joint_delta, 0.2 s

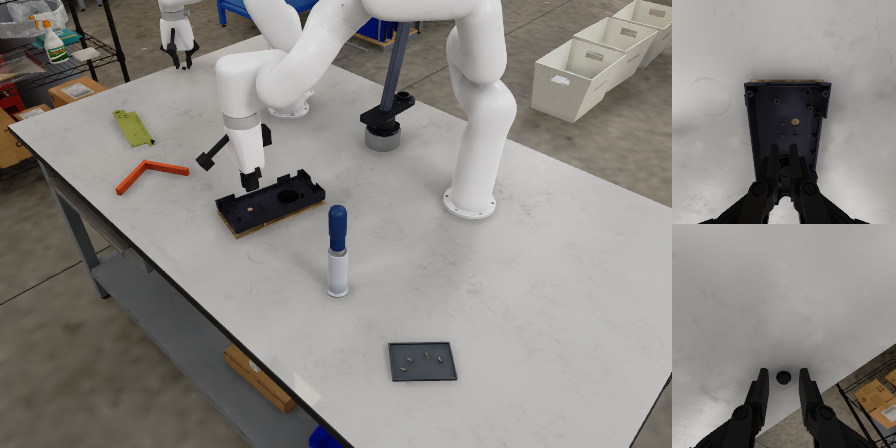R joints -38 28 -44 125 32 38 -150, 127 -803 33, 0 0 -100, 71 -71 0, 32. L joints 36 18 4 114 0 48 27, 460 -6 112, -1 -1 -100, -23 -97 1, 11. Camera 1011 800 818, -54 -52 -66, -70 72 0

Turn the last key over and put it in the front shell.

R494506507501508493494500
